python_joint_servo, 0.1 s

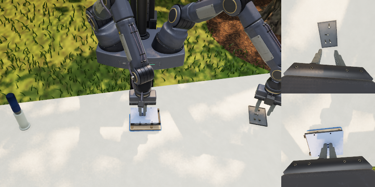R joints -37 63 -15 88 -6 40 30, 468 29 63, 0 0 -100, 7 -100 0, 7. L joints 22 46 -33 74 11 51 -72, 447 553 86, 0 0 -100, 39 92 0, 41. Torso joints 528. Base. Camera 1233 56 920, -72 -3 -69, -5 100 0
right.servo_j([-0.646, 1.093, -0.264, 1.542, -0.108, 0.690, 0.526])
right.gripper.move(0.007)
left.servo_j([0.385, 0.806, -0.569, 1.287, 0.189, 0.887, -1.253])
left.gripper.move(0.041)
torso.move(0.528)
base.move(0.000, 0.000, 0.000)

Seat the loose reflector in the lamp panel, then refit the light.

right.gripper.move(0.024)
